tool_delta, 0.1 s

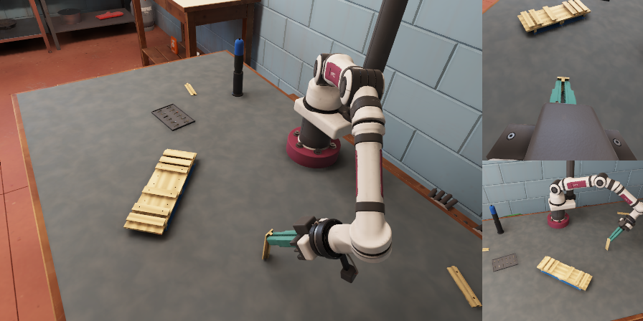R 98 596 429, -50 71 50, 70 0 72, 5. Camera 685, 3 66 75, 100 -4 0

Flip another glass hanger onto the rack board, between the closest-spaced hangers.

R500500500501500501540
